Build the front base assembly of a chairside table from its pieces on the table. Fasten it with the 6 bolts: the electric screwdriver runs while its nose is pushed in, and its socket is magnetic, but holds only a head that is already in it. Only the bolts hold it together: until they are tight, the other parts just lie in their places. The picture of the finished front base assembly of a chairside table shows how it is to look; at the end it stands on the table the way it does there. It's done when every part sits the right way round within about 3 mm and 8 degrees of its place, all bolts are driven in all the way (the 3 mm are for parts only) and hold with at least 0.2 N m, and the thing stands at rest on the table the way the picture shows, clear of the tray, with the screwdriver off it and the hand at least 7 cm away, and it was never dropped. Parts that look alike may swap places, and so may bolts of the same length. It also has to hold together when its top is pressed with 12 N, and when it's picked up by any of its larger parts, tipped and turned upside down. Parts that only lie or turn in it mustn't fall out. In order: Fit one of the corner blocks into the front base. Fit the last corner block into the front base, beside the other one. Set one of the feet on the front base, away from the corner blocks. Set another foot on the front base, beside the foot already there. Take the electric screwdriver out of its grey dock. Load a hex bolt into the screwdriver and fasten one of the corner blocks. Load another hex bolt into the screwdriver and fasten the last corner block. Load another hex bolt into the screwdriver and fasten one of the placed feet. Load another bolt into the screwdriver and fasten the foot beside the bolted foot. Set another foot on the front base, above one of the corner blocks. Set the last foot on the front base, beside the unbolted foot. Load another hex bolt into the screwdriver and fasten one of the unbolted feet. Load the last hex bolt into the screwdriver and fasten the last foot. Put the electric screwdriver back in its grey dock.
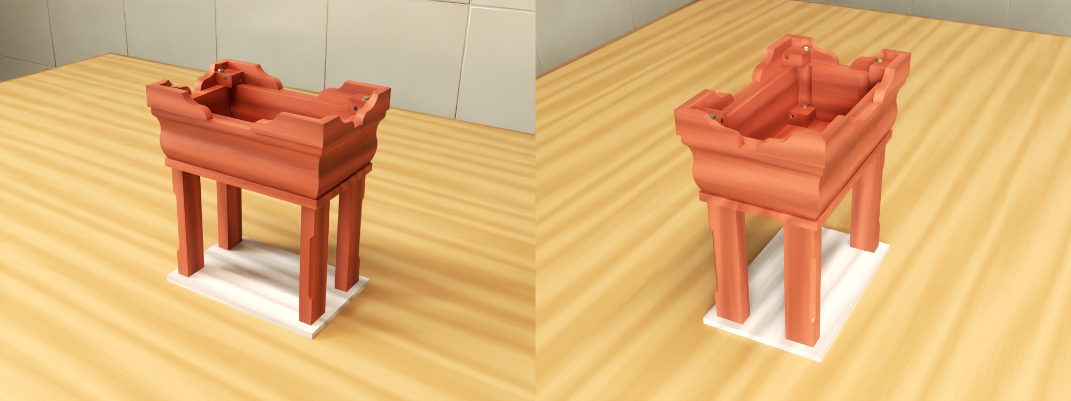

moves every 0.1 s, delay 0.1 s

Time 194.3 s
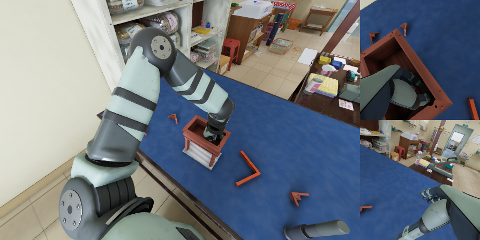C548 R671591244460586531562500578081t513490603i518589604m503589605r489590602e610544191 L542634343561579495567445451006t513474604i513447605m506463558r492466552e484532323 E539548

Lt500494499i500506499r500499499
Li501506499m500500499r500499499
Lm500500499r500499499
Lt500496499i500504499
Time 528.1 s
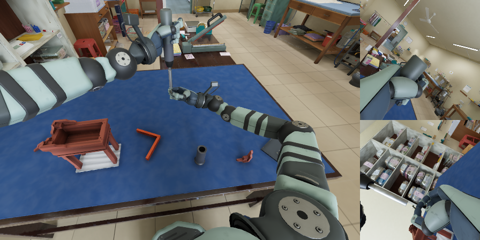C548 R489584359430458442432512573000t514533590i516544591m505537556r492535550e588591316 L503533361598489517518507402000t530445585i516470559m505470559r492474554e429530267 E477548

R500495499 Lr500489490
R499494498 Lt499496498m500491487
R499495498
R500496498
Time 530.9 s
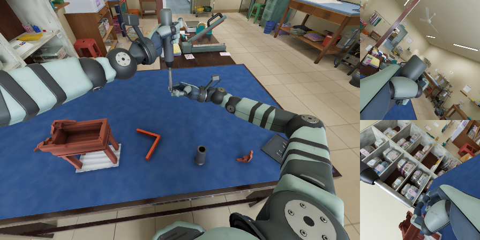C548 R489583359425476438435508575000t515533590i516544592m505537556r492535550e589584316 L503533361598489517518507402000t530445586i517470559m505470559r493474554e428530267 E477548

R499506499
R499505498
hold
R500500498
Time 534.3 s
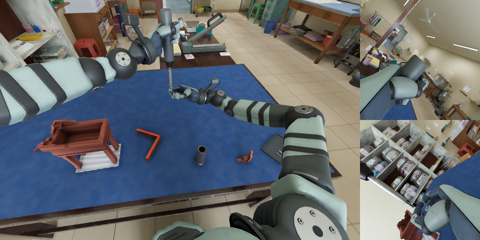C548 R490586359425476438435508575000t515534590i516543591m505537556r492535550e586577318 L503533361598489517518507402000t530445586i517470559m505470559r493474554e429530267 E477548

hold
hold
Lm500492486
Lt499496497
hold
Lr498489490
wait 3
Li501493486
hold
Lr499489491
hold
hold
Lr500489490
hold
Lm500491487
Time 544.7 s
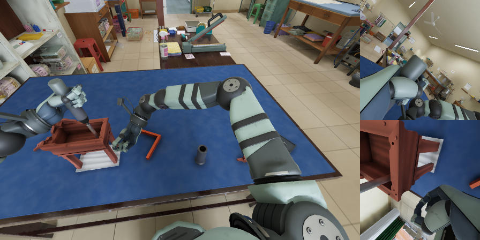C548 R442609312453492412482598501000t515534590i516543591m505537556r492535550e535560327 L438560325598489516517506402000t530445585i517470559m505470558r493473554e385545230 E477548

L506501498
L504501498
L503502499
hold
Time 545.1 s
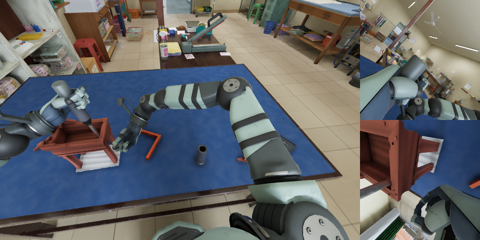C548 R442609312453492412481598501000t515534590i516543591m505537556r492535550e535560327 L440562325598489516517506402000t530445585i517470559m505470558r493473554e385545230 E477548

L502500499
Lt499496498r498489490
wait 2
Lm499491487
hold
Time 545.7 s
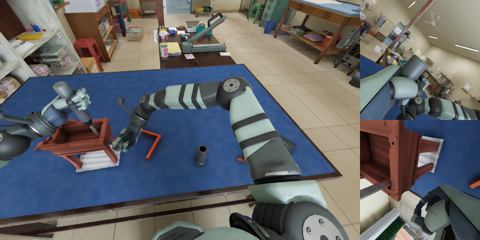C548 R442609312453492412482598501000t515534590i516543591m505537556r492535550e535560327 L440562325598489516517506402000t530445586i517470559m504470558r492473554e385545231 E477548

hold
hold
Li501493486
Lm501491487
Lr500489490
hold
hold
Lt498495497
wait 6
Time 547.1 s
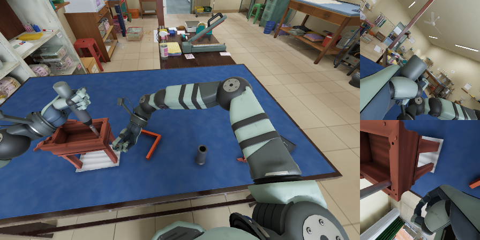C548 R442609312453492412482598501000t515534590i516543591m505537556r492535550e535560327 L440562325598489516517506402000t530445585i516470559m505470558r493473554e385545231 E477548

Lr499489490
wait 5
L502499499r498489490
L502500499
hold
L501500499
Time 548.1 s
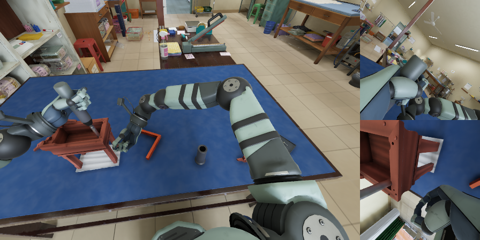C548 R442609312453492412482598501000t515534590i516543591m505537556r492535550e535560327 L440562325598489516517506402000t530445585i516470559m505470558r492473554e385545231 E477548

Li502493487
L501500499t499495497
Lr499489490
hold
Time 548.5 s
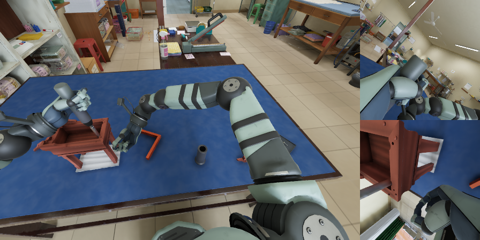C548 R442609312453492412482598501000t515534590i516543591m505537556r492535550e535560327 L440563325598489516517506402000t530445585i517470559m505470558r492473554e385546231 E477548

L502499499
L502500499
Lm500491487r500489490
L502500499
L502500499
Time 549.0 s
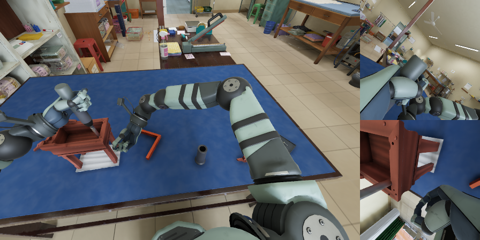C548 R442609312453492412482598501000t515534590i516543591m505537556r492535550e535560327 L440563325598489516517506402000t530445585i517470559m505470558r492473554e385546231 E477548

L501500499i502493486
L501500499t499496498
L501501499
L502502499
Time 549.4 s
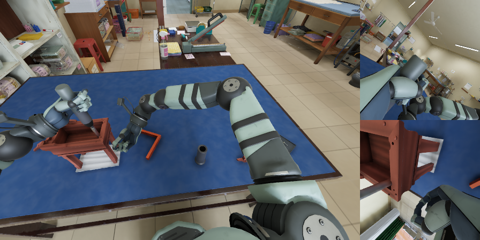C548 R442609312453492412481598501000t515534590i516543591m505537556r492535550e535560327 L440564325598489516517506402000t530445585i517470559m505470558r493473554e385546231 E477548

L502502499r499489490
L502501499
L501501499i501493486
hold
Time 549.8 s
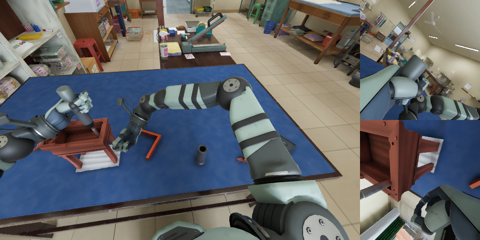C548 R442609312453492412482598501000t515534590i516543591m505537556r492535550e535560327 L440565325598489516517506402000t530445586i517470559m505470558r493473554e385547232 E477548

L501500499r498489490
Lt498495497
hold
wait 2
Le501497505
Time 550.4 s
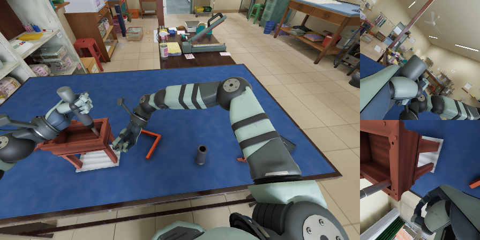C548 R442609312453492412481598501000t515534590i516543591m505537556r492535550e535560327 L440566325598489516517506402000t530445586i517470559m505470558r492473554e385547232 E477548

hold
Lr499489490
hold
hold
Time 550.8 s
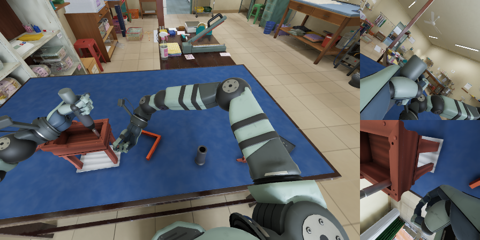C548 R442610312453492412482598501000t515534590i516543591m505537556r492535550e535561327 L440567325598489516517506402000t530445586i517470559m505470558r492473554e385547233 E477548

hold
hold
Lr500489490
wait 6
Lr499489490
hold
hold
hold
hold
Lr498489490
Lt498495496
hold
L502501499i502493486
L502503499
L501504500
L501504500t499496498
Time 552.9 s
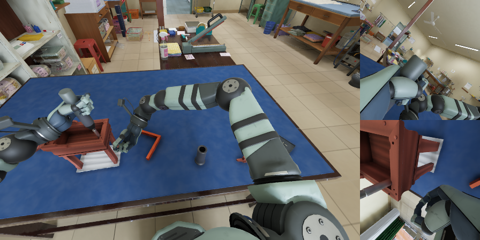C548 R442610312453492412481598501000t515534590i516543591m505537556r492535550e535561327 L440567325598490516517507402000t530445585i517470559m505470558r492473554e385547233 E477548

hold
L500504500r499489490
L500504500t498496498
hold
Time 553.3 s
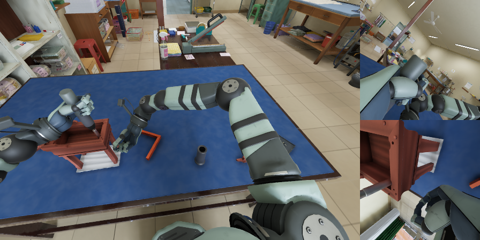C548 R442610312453492412481598501000t515534590i516543591m505537556r492535550e535561327 L440568325598490516517507402000t530445585i517470559m505470558r492473554e384547233 E477548

L500504500m499491487
L500505500
hold
hold
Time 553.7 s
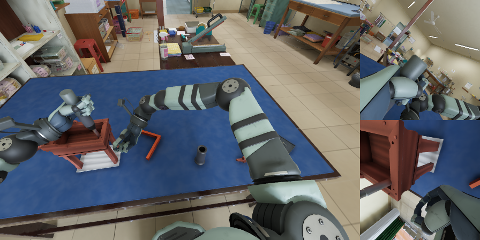C548 R442610313453492412481598501000t515534590i516543591m505537556r492535550e535561327 L440568325598490516517507402000t530445585i517470559m504470558r492473554e384547233 E477548

hold
L500505499i501493486r500489490
Lm500491487
hold
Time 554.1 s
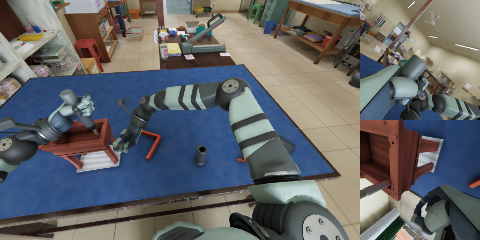C548 R442610313453492412481598501000t515534590i516543591m505537556r492535550e535561327 L440568325598490516517507402000t530445585i517470559m504470558r493473554e384548233 E477548

L500504500
Lt499497498
Lm500491487r499489490
hold
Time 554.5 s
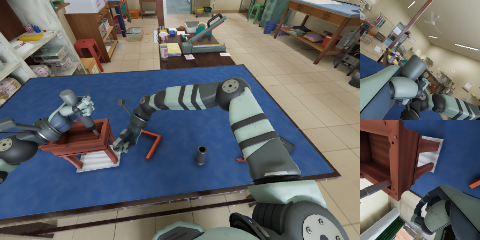C548 R442610313453492412481598501000t515534590i516543591m505537556r492535550e535561327 L440568325598490516517507402000t530445586i517470559m504470558r493473554e384548233 E477548

hold
Lr498489490
L500505500
L500507500m501491487
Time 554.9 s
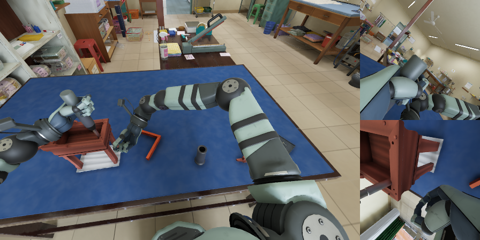C548 R442610313453492412481598501000t515534590i516543591m505537556r492535550e535561327 L440568325598490516517507402000t530445585i517470559m504470558r492473554e384548233 E477548

L500508500
hold
L500508500
L500509500
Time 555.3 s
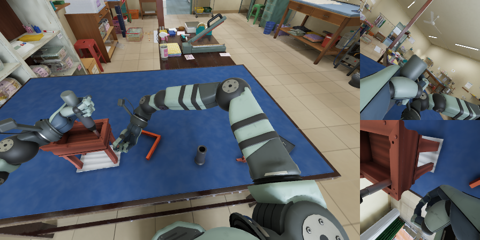C548 R442610313453492412481598501000t515534590i516543591m505537556r492535550e534561328 L440569325598491516517507402000t530445585i517470559m505470558r492473554e384548234 E477548

Lt498496498m500491487
hold
L500509501m499491487
hold
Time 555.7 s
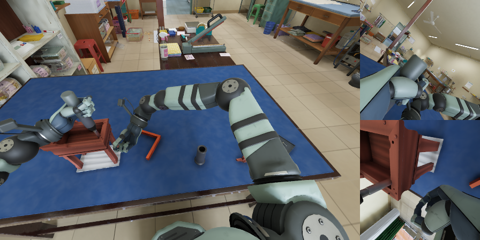C548 R442610313453492412481598501000t515534590i516543591m505537556r492535550e534561328 L440569325598491516517508402000t530445586i517470559m505470558r492473554e384548234 E477548

hold
hold
L499509501
hold
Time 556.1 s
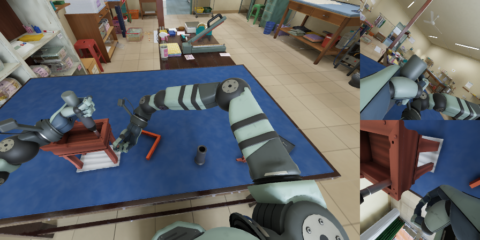C548 R442610313453492412481598501000t515534590i516543591m505537556r492535550e534561328 L440569325598491516517507402000t530445586i517470559m504470558r492473554e384548234 E477548

hold
Lt499496497
hold
L500509500
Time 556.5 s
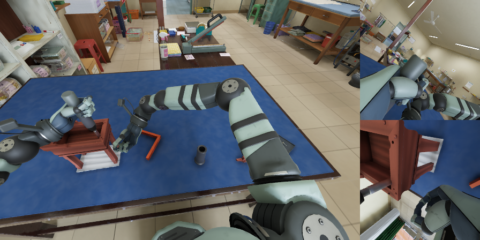C548 R442610313453492412481598501000t515534590i516543591m505537556r492535550e534561328 L440569325598491516517507402000t530445585i517470559m504470558r492473554e384548234 E477548

hold
hold
Lr499489490
hold
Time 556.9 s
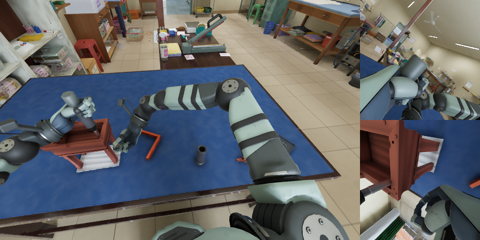C548 R442610313453492412481598501000t515534590i516543591m505537556r492535550e534561328 L440570325598491516517507402000t530445585i517470559m504470558r492473554e384548234 E477548

L499509500
hold
Lt498496498
L500509501
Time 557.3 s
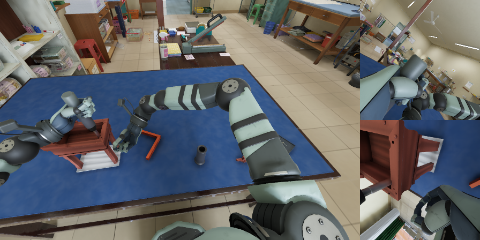C548 R442610313453492412481598501000t515534590i516543591m505537556r492535550e534561328 L440570325598491516517507402000t530445585i517470559m504470558r492473554e384548234 E477548

hold
hold
hold
L500509500
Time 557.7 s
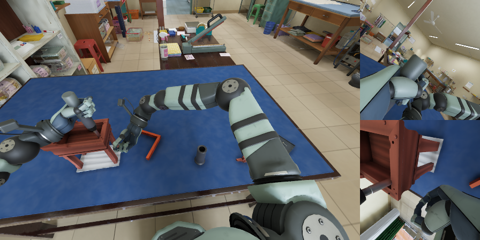C548 R442610313453492412481598501000t515534590i516543591m505537556r492535550e534561328 L440570325598491517517507402000t530445585i517469559m504470559r492473554e384548234 E477548

hold
hold
hold
hold
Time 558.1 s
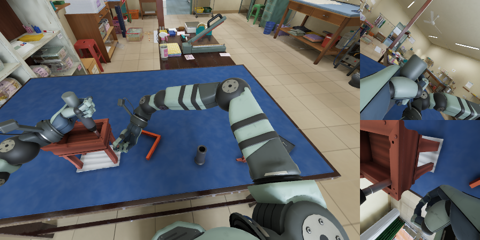C548 R442610313453492412481598501000t515534590i516543591m505537556r492535550e534561328 L440570325598491516517508402000t530445585i517470559m504470559r492473554e384548234 E477548

hold
Lm500491487
hold
hold
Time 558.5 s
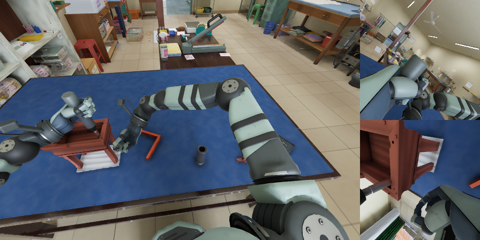C548 R442610313453492412481598501000t515534590i516543591m505537556r492535550e534561328 L440570325598491516517508402000t530445585i517470559m505470559r492473554e384548235 E477548

hold
hold
hold
hold
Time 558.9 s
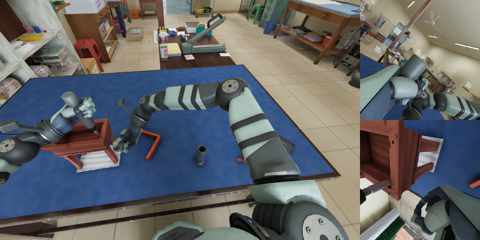C548 R442610313453492412481598501000t515534590i516543591m505537556r492535550e534561328 L440570325598491516517508402000t530445585i517470559m505470559r492473554e384548235 E477548

hold
hold
Lt499496498
hold
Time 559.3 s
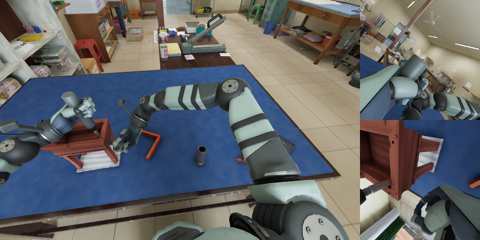C548 R442610313453492412481598501000t515534590i516543591m505537556r492535550e534561328 L440570325598491516517508402000t530445585i517470559m505470559r492473554e384548235 E477548

hold
hold
hold
hold
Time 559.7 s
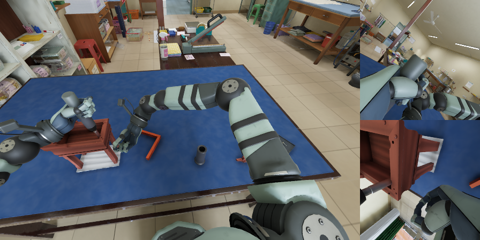C548 R442610313453492412481598501000t515534590i516543591m505537556r492535550e534561328 L440570325598491516517508402000t530445586i517470559m505470559r492473554e384548235 E477548

hold
hold
hold
L499507500
